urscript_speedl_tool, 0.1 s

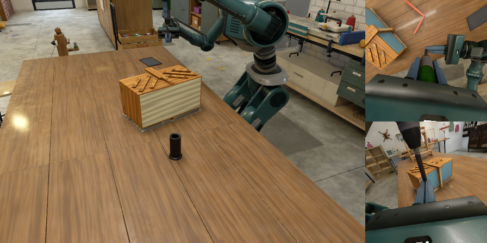R -73 373 1373, 1 14 -99, -100 0 -1, 1. L -74 249 1364, 0 100 0, 23 0 97, 31. Base. Camera 1373, 0 53 85, 100 0 0

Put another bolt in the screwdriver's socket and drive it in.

speedl(in_tool([0.000, 0.000, 0.000, 0.00, 0.00, 0.00]), a=5) # right
rq_move(255) # right
speedl(in_tool([0.000, 0.000, -0.027, 0.00, 0.00, 0.00]), a=5) # left
rq_move(252) # left
set_base([0.000, 0.000, 0.00])
